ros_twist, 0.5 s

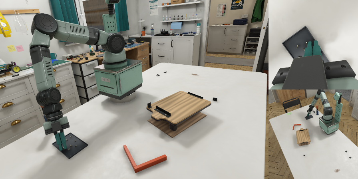R 109 -533 24, 38 -19 -91, -45 -89 0, 6. Camera 717 -763 517, -57 71 -41, 80 59 -8

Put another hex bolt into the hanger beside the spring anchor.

twist: {linear: {x: 0.100, y: 0.054, z: 0.062}, angular: {x: 0.00, y: 0.00, z: -0.22}}
gripper: {position: 0.000}
